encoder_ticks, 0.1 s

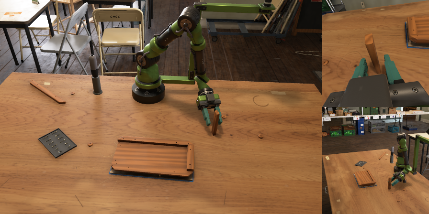R joints -54 37 22 138 -145 87 141, 261 307 57, 88 23 -42, 26 -97 0, 42. Camera 1166 121 830, -79 -4 -61, -6 100 1
1438,2475,2297,3619,401,3033,3657,42

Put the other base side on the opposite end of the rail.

1442,2472,2302,3616,413,3026,3654,42
